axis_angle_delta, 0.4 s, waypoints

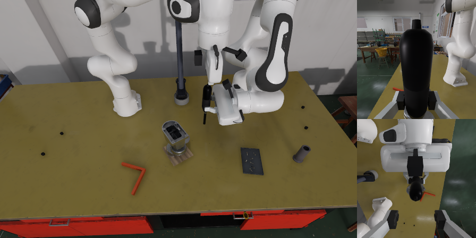R 425 95 500, 0 0 -100, 100 -1 0, 56. L 424 96 360, 0 -100 0, -100 0 0, 33. Camera 969 -6 884, -67 -2 -74, 2 100 -4

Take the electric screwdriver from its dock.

right position: -0.2 -0.3 -6.5; rotation: -0.23 0.09 0.97 0.5
left position: 0.0 0.0 0.1; gripper: 0.1
